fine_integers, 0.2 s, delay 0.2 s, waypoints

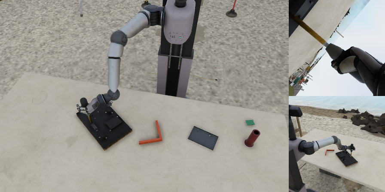R 606 -456 164, -1 -98 -21, 100 -2 2, 0, tips 13 36 101, 17 41 103, 4 38 102, -10 37 101. Base. Camera 1264 56 1125, -64 -14 -76, -20 98 -1
60633,-45568,16368,13822,13379,-10982,0,1283,3616,10147,1749,4064,10309,449,3818,10161,-998,3748,10091,0,0,0

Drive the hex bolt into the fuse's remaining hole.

60576,-45534,15964,13772,13500,-11038,0,1883,5821,9045,1551,1789,8719,442,3619,9988,-978,3693,9978,53,-19,2
